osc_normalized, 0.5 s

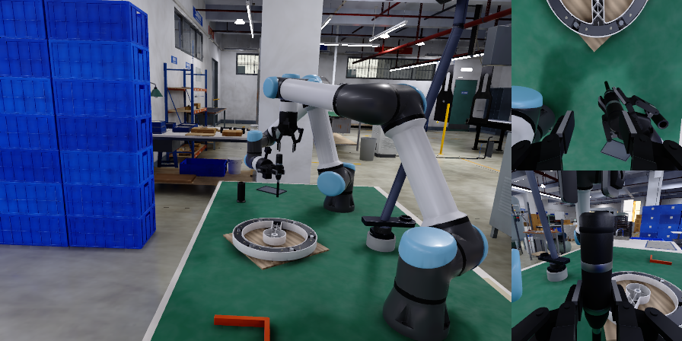R 379 -287 204, -45 89 1, 89 45 -1, 29. L 349 -250 323, 0 -1 -100, 99 -17 1, 52. Camera 462 1150 542, 1 -97 -23, -100 -2 3

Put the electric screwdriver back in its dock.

[0.470, -0.517, 0.128, -0.019, -0.006, -0.326, 1.00, -0.001, 0.008, 0.027, 0.000, 0.000, 0.000, -0.23]
